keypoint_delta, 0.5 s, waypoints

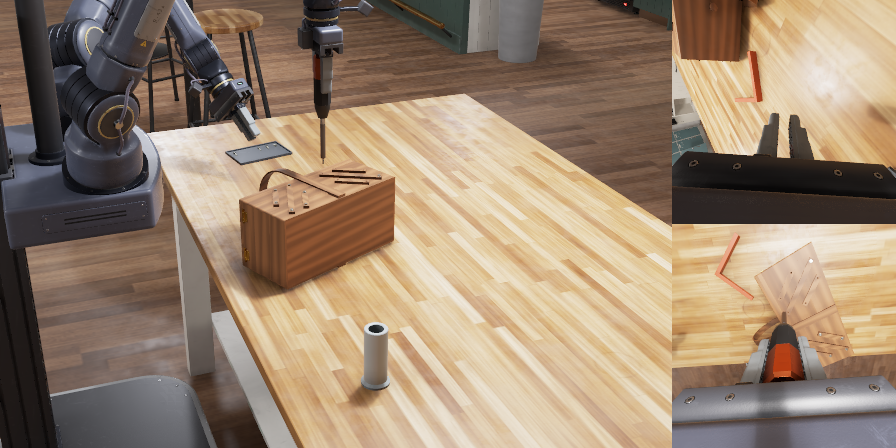R -31 568 1803, 0 100 0, 35 0 -94, 32. L -204 786 2112, 54 71 -45, -57 70 43, 11. Base. Camera 1673, 0 44 90, 100 1 0

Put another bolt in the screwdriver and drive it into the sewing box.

R504502494512501471491501529 L501505540473530550446550520 B500500500
